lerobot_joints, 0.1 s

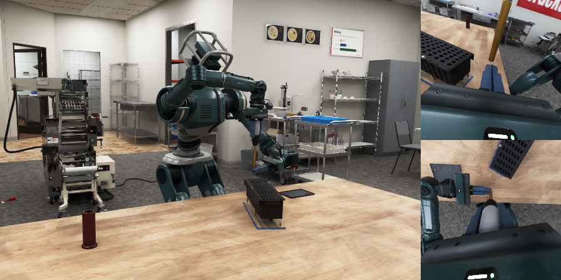R joints 115 18 -104 99 113 -82 76, 413 -26 296, -1 -1 -100, 0 -100 1, 35. L joints 34 22 -44 78 115 -77 94, 412 -16 127, -33 -92 -20, -94 34 0, 2. Torso joints 399. Base. Camera 1454 -1353 502, -70 70 -14, 71 71 2
{"right_j1.pos": 115.5, "right_j2.pos": 18.3, "right_j3.pos": -103.8, "right_j4.pos": 98.7, "right_j5.pos": 113.5, "right_j6.pos": -82.1, "right_j7.pos": 75.8, "right_grip.pos": 31, "left_j1.pos": 33.8, "left_j2.pos": 21.9, "left_j3.pos": -44.2, "left_j4.pos": 78.1, "left_j5.pos": 115.1, "left_j6.pos": -76.6, "left_j7.pos": 93.9, "left_grip.pos": 2, "t1.pos": 399.4, "forward.pos": 0.0, "left.pos": 0.0, "turn_left.pos": 0.0}

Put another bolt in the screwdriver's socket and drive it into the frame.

{"right_j1.pos": 115.5, "right_j2.pos": 18.3, "right_j3.pos": -103.7, "right_j4.pos": 98.6, "right_j5.pos": 113.6, "right_j6.pos": -82.2, "right_j7.pos": 75.7, "right_grip.pos": 0, "left_j1.pos": 33.8, "left_j2.pos": 21.9, "left_j3.pos": -44.2, "left_j4.pos": 78.1, "left_j5.pos": 115.1, "left_j6.pos": -76.7, "left_j7.pos": 93.8, "left_grip.pos": 3, "t1.pos": 399.5, "forward.pos": 0.0, "left.pos": 0.0, "turn_left.pos": 0.0}
